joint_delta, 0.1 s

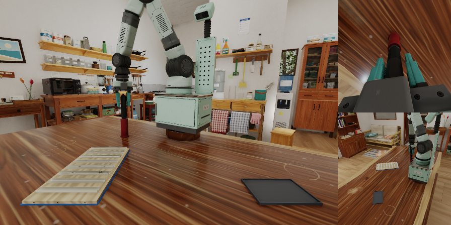R joints 21 26 -30 141 37 21 -145, 204 -255 181, 0 0 -100, 88 -48 0, 42. Camera 739 405 270, -82 -55 -16, -56 83 1

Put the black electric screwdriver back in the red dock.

R507498505502505498494513
